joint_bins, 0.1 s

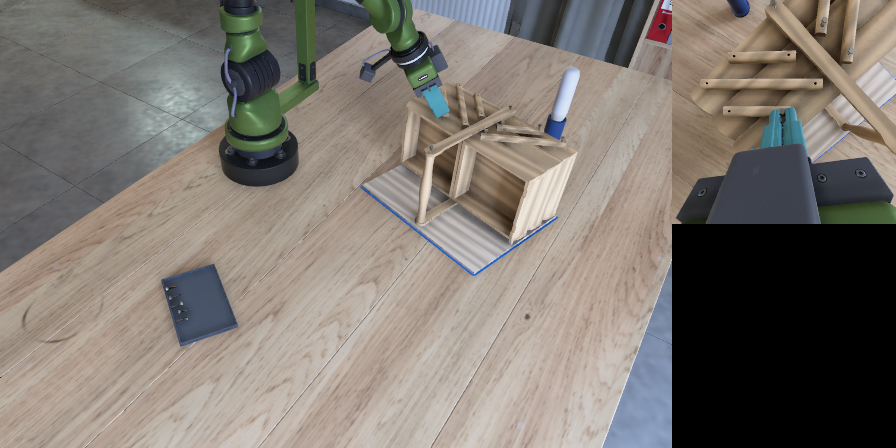R joints 4 -6 20 130 20 37 -56, 335 152 946, 36 34 -87, 66 -75 -1, 6. Camera 708 -728 1533, -41 59 -69, 82 57 1

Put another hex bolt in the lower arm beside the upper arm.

128 128 128 128 128 128 128 0
